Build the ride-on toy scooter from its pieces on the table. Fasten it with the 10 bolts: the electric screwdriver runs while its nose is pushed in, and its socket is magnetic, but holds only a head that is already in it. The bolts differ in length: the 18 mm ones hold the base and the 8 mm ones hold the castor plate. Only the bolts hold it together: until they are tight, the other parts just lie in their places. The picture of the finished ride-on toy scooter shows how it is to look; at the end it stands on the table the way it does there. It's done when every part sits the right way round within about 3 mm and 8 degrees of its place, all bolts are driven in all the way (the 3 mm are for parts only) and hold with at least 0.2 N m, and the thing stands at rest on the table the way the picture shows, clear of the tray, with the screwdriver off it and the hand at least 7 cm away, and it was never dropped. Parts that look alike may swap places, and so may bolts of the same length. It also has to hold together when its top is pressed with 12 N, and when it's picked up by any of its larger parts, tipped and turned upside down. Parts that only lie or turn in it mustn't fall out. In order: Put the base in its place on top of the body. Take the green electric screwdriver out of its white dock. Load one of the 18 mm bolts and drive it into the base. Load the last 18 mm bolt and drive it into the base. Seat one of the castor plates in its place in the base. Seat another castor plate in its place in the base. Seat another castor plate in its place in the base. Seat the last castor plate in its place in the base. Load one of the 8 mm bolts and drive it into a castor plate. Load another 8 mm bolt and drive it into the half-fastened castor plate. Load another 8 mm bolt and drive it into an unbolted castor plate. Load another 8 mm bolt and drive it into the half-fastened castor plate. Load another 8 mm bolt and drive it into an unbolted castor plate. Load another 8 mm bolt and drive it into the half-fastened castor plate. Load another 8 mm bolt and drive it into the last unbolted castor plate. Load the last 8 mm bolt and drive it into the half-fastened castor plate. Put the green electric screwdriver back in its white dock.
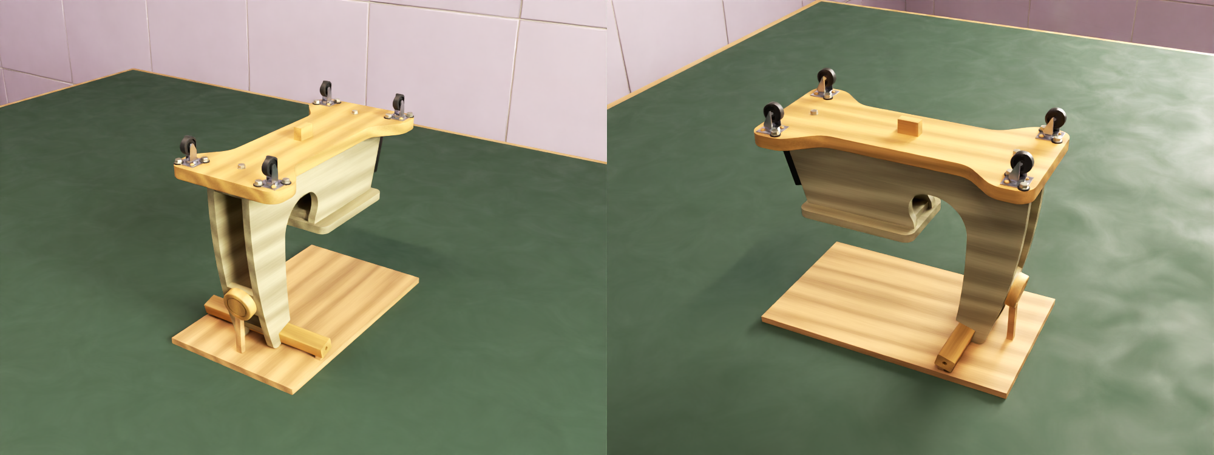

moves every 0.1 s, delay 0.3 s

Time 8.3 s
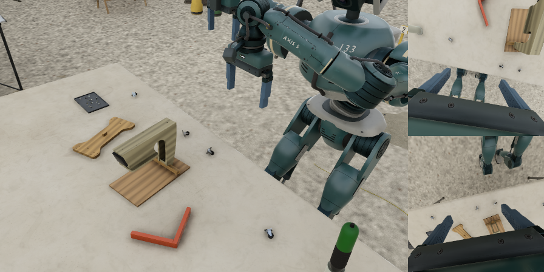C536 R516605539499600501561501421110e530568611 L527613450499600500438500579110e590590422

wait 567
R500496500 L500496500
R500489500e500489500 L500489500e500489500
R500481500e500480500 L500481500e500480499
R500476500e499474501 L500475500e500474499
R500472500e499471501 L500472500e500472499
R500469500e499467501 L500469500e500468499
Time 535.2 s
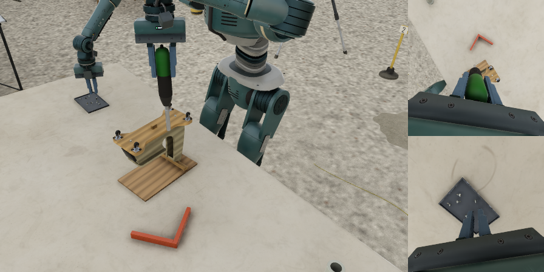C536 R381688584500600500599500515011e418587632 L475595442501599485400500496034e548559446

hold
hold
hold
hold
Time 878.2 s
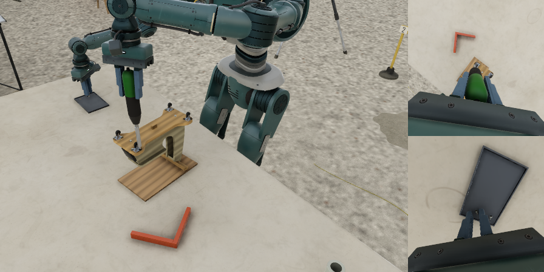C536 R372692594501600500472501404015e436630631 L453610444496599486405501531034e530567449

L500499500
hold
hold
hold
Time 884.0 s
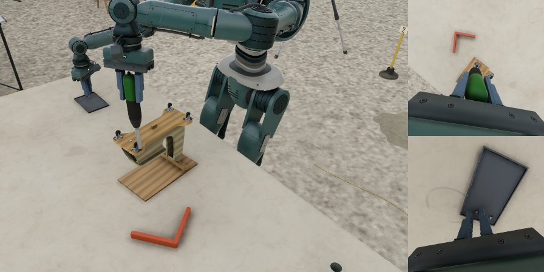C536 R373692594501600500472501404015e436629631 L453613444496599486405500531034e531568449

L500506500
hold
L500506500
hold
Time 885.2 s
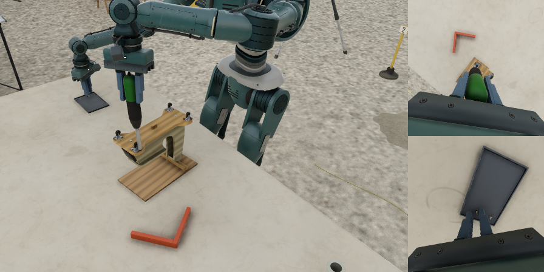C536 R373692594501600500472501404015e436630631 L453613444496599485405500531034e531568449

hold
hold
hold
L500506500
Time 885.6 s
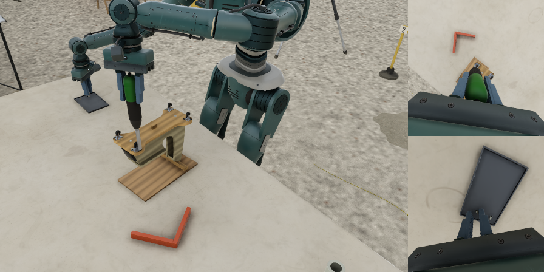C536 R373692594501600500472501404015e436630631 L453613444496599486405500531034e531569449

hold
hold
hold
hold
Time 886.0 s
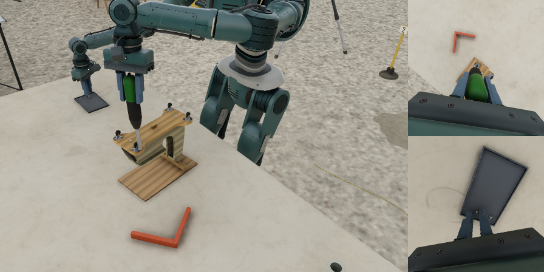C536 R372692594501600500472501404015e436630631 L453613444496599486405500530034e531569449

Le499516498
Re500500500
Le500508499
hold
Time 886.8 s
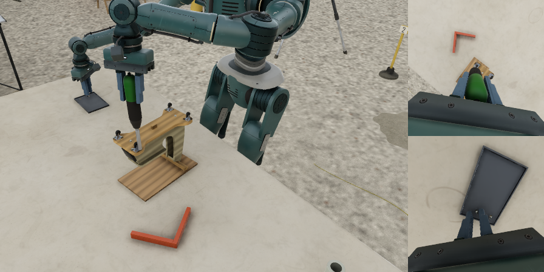C536 R372692594501600500472501404015e436628631 L453613444496599486405500531034e530572448

L507500504498500505500
L510501505497500507500
L512502506496500508500
L513502507496500508500
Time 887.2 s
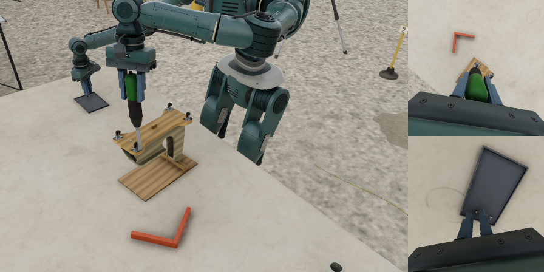C536 R372692594501600500472501404015e436628631 L455612444493599484405498531034e532572448

L513503507496500508500
L513503507496500508500
L513504507496500508500
L511504506497500507500
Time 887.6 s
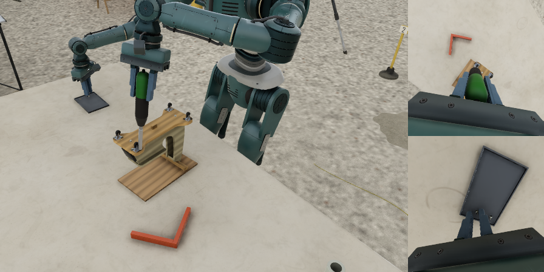C536 R372692594501600500472501404015e436628631 L460613447480596478406488532034e542573444

L510504505498500506500
L509505505498500505500
L507504504498500504500
L505502502500500502500
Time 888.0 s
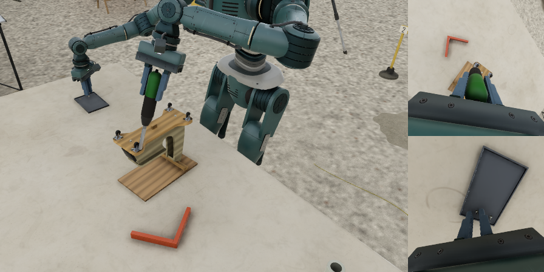C536 R372692594501600500472501404015e436628631 L464614449468591472408478533034e553576442

L502499501
L502495501
L503493502
L502493501
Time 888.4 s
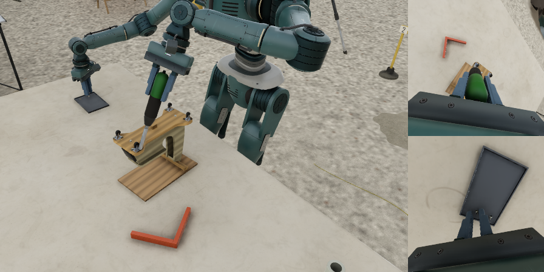C536 R372692594501600500472501404015e436628631 L467614450462587470410472533034e559577441

hold
hold
hold
hold
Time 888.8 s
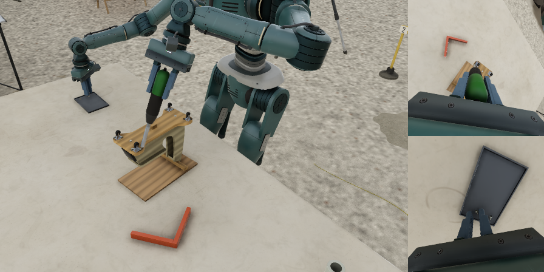C536 R372692594501600500472501404015e436628631 L468613451464588471409474533034e559577441

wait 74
R500501500
R500503500
R500505500
R500506500
R500506500
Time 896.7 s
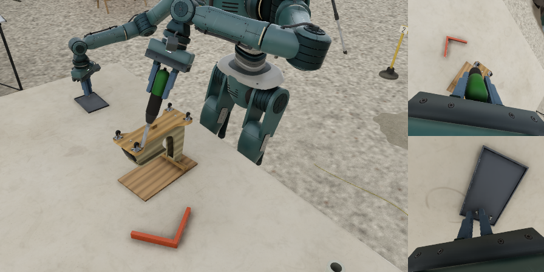C536 R372693594501600500472501404015e436628631 L468613451463588471409473533034e559577441

R500506500
R500506500
R500506500
R500504500
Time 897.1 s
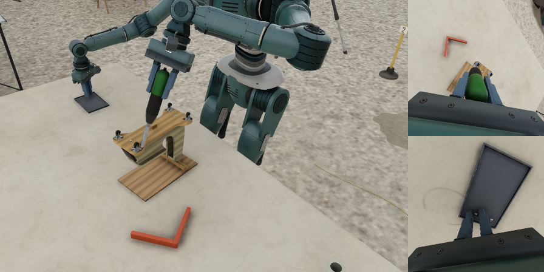C536 R372695594501600500472501404015e436629630 L468613451463588471409473533034e559577441

R500500500
hold
hold
hold
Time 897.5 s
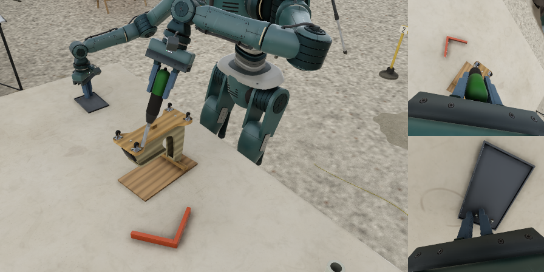C536 R372696594501600501472501404015e436629629 L468613451463588471409473533034e559576441

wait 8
R500500500500500500485
hold
hold
hold
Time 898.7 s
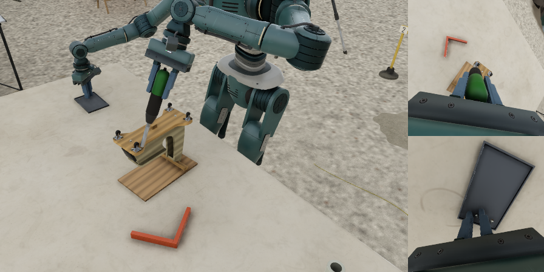C536 R372696594501600500472501404015e437629629 L468613451463588471409473533034e559576441

hold
hold
hold
hold
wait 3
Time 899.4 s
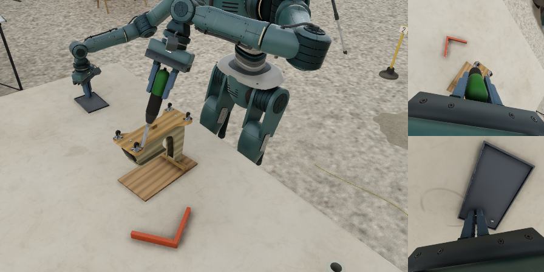C536 R372696593501600500472501404006e437629629 L468613451463588471409473533034e559577441

R501497500
R501494500
R503495497
R507499493499500499500
R506504493
R503506497
R500504500
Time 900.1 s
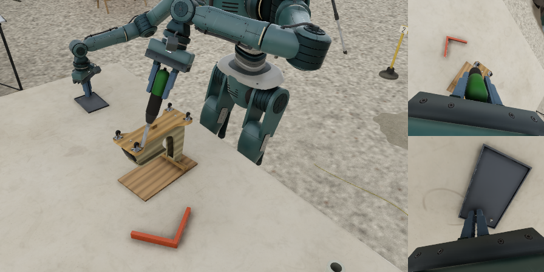C536 R373694593501600500472501404006e437629630 L468613451463588471409473533034e559576441

R500502501500500500514
R500501500500500500508
hold
hold
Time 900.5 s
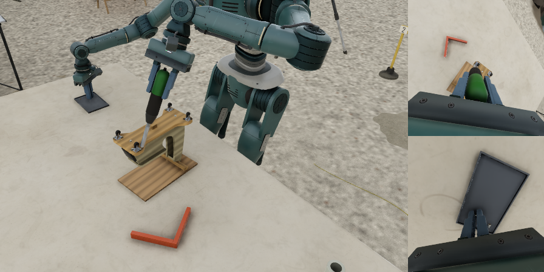C536 R374696591502600500472500404006e437630629 L468613451463588471409473533034e559576441

R500501501
R498500502
R495500503
R492500503
R491500502
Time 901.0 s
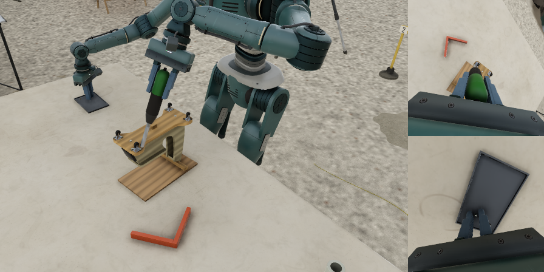C536 R374696591502600500472500404014e437630629 L468613451463588471409473533034e559576441

R494500501
hold
hold
hold
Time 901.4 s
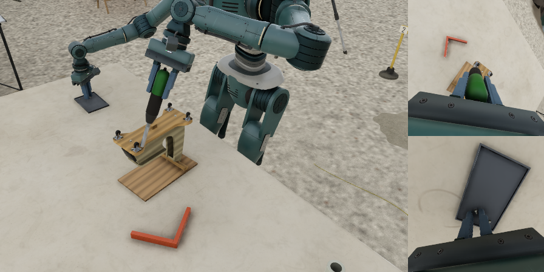C536 R371696592502600500472500404014e436629627 L468613451463588471409473533034e559577441

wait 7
R500501500500500500486
hold
hold
hold
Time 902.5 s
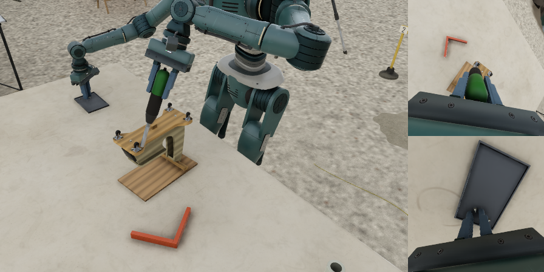C536 R371696592502600500472500404014e436629627 L468613451463588471409473533034e559576441

hold
hold
hold
hold
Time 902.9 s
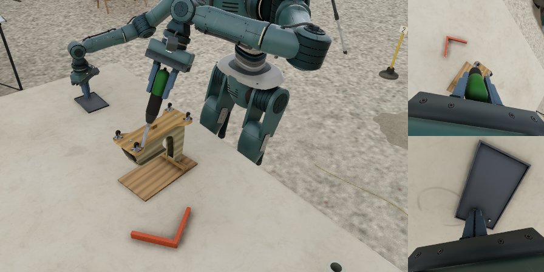C536 R371696592502600500472500404002e435629627 L468613451463588471409473533034e559577441

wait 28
R500499500 L500497500
R500493500e500492500 L500491500e500492500
R500484501e500483500 L500483501e500483500
R500478501e500476499 L500477501e500477500
R500478501e500476499 L501477501e500477500
R500481500e500480499 L500480500e500480500
R500488500 L500487500
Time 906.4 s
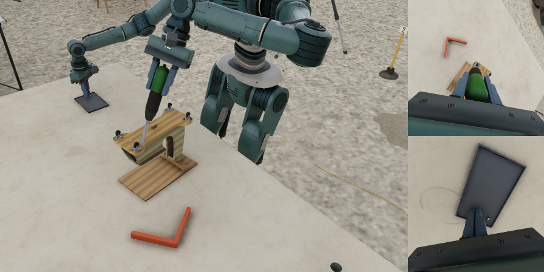C536 R371693592502600500472500404002e435625627 L468609451463588471409473533034e559573441

hold
R500499500
hold
hold
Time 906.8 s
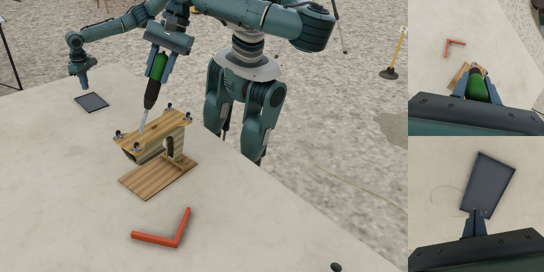C536 R371685592502600500472500404002e436617627 L468601451463588471409473533034e559565441

hold
hold
hold
hold
hold
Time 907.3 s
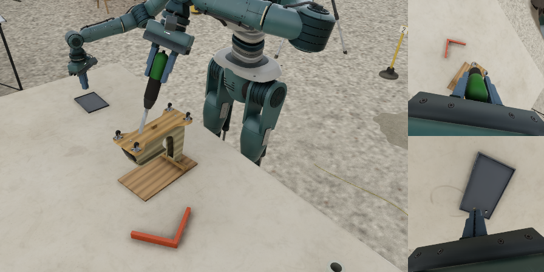C536 R371685592502600500472500404002e436618627 L468601451463588471409473533034e559565441

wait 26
R500500500500499500500 L500498501
R501498498500496502500 L499497504500500500500
R503496496499491505500 L496497510501500499500
R507495492500482511500 L492499521501500497500
R510495487501474517500 L489503531502500495500
R514495483503468520500 L486506540503500495500
R515493481505465522500 L484506545503500494500
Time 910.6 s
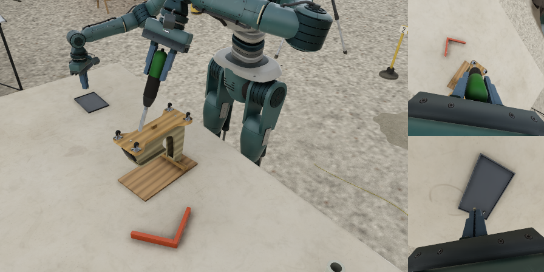C536 R372684591497600499482499402002e437618629 L467601454465589471409474533034e557565441

R516492479507463523500 L483505546503500494500
R517492479508463523500 L481504544503500494500
R516492480509463522500 L480504545504500494500
R516492480510464522500 L479503547504500494500
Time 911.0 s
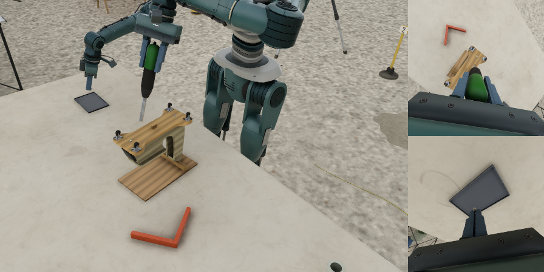C536 R377681583467594497529507405002e443619640 L461604471473593475407482532033e542564444

R516493480510464523500 L480504548503501494500
R518493479511464523500 L483506547503501494500
R519492478512465523500e501493508 L486506546504500494500e464496527
R519491477512466524500 L486505545504500494500e468487529
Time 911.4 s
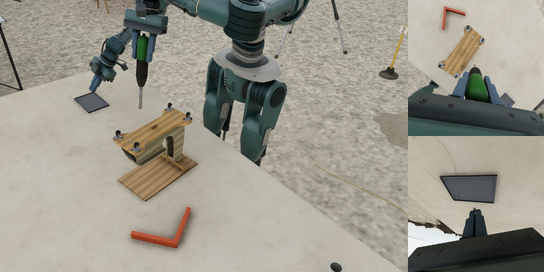C536 R384677574442580485567536435002e446617648 L453606491482596480406489531034e523564452

R519492478512466524500 L485504542503500495500
R520493479512466524500 L485504538502500495500
R520492479512466525500 L489504526502500497500
R520493479512466526500 L495506513
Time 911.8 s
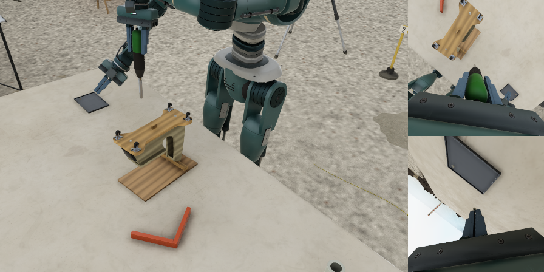C536 R393674563430560462568572489002e447615653 L446609513492599484405498531034e505561467

R520492479511467527500e500493502 L499503503501500500500
R520491479510467527500 L500500500
R522492479509467527500
R524493480508467527500
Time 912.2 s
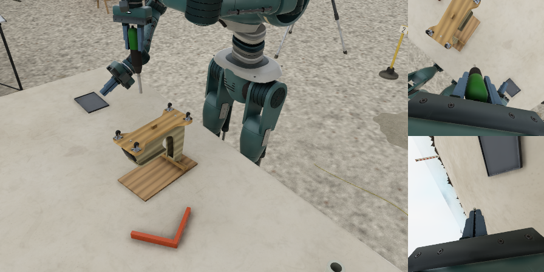C536 R400671555434546441537589527002e447613654 L443611520495599486405500531034e500562473

R525493481507468527500
R524492482506470526500e496498497
R523494483505472524500e482488491
R522494484503473523500e471480486
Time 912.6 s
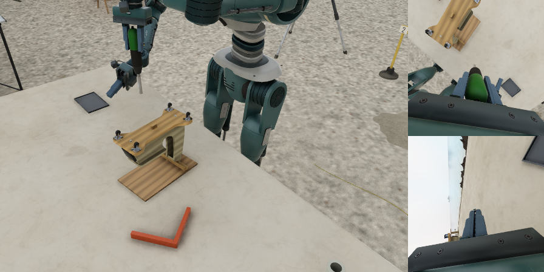C536 R410668546453533418483588545002e447612655 L443611520496599486405500531034e500561473

R522494485502472523500 L500499500500500499500
R524494484501469525500
R525494484499466527500
R528494484497464527500e470477465
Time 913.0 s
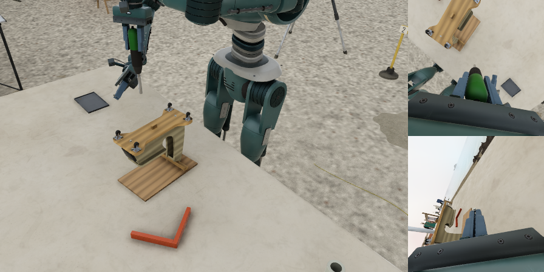C536 R419665538479527406437570534002e441608652 L443611520496599486405500531034e500561473

R530494484496464526500e470474458
R530494484494464525500e472473450
R528495484492464523500e477476445
R525497483491466520500e484481444
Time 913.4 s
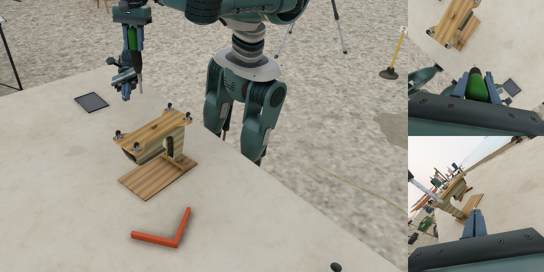C536 R432663531522525406407535488002e426597636 L443611520496599486405501531034e500561473

R522498484492472515500
R517499485495484508500
R512500489498495503500
R506501494 L500499501
